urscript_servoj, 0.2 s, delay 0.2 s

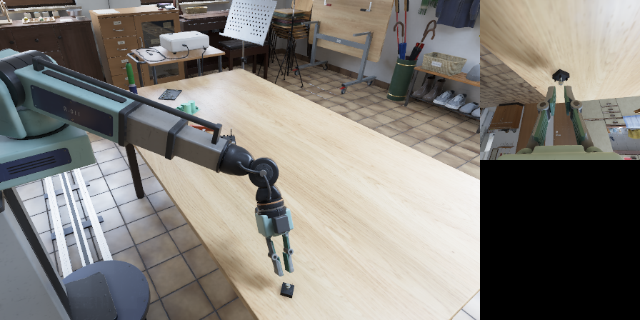R joints 49 76 97 94 -32 -58 -115, 435 -604 823, -11 -55 -83, 98 -21 0, 15. Torso joints 680. Base. Camera 91 -935 1428, 46 70 -55, 84 -55 1
servoj([0.8616, 1.3254, 0.097, 0.094, -0.5507, -1.0074, -2.0003])
rq_move(215)
set_torso([0.680])
set_base([0.000, 0.000, 0.0000])

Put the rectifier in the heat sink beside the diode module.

servoj([0.9036, 1.3836, 0.118, 0.116, -0.3683, -1.2290, -1.9273])
rq_move(148)
